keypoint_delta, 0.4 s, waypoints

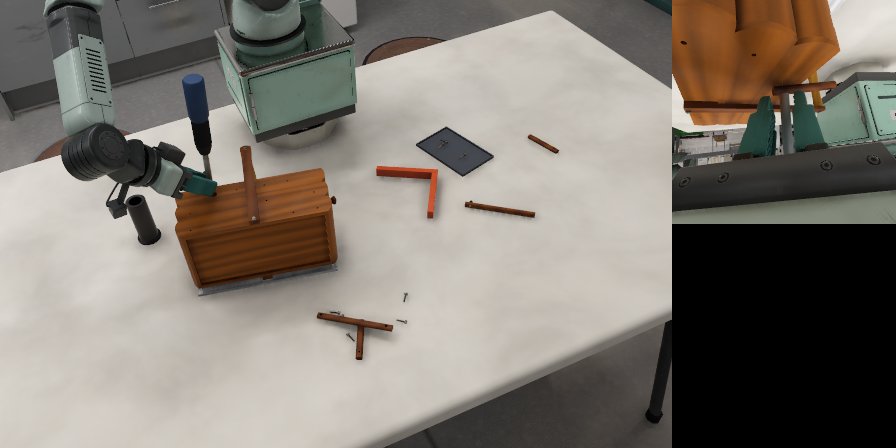R -294 733 856, 49 73 47, -69 0 72, 22. Camera 920, -5 70 71, 100 8 0

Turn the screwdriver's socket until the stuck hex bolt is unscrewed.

R486500520516500458534500471
